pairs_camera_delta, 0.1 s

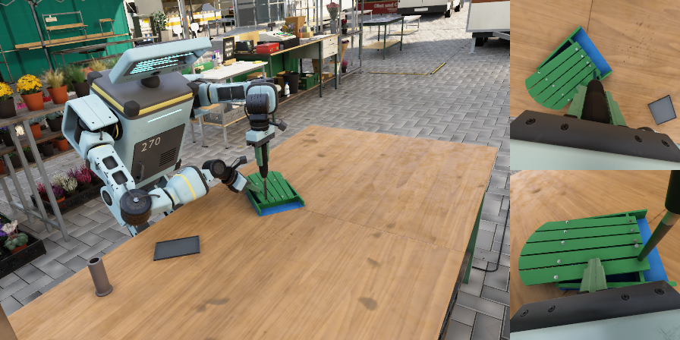R 8 77 1468, 76 39 53, 41 34 -84, 0. L 29 -34 1340, 9 91 41, -58 38 -72, 31. Base. Camera 1484, -9 -91 -41

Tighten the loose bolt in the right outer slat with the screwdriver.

R: position x=+0 y=+3 z=+1 rotation rx=-0.2 ry=-0.1 rz=+0.4 | L: position x=+1 y=+3 z=+1 grip=-31 | base forward=+0 left=+0 turn_left=+0.0
